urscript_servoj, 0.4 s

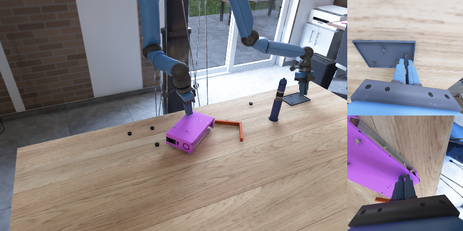R joints -4 -5 105 13 -99 -85, 405 -146 848, 1 22 -98, -100 -2 -1, 6. L joints 57 17 68 17 -78 -68, 393 586 794, 31 -4 -95, 14 99 0, 10. Torso joints 745. Base. Camera 1356 -606 1547, -77 31 -56, 37 93 0
servoj([-0.0683, -0.0862, 1.8394, 0.2184, -1.7305, -1.4828]) # right
rq_move(238) # right
servoj([0.9995, 0.2922, 1.1863, 0.2976, -1.3527, -1.1858]) # left
rq_move(227) # left
set_torso([0.745])
set_base([0.000, 0.000, 0.0000])

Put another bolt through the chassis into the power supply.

servoj([-0.0690, -0.0868, 1.8333, 0.2179, -1.7238, -1.4837]) # right
rq_move(211) # right
set_base([0.000, 0.000, 0.0003])
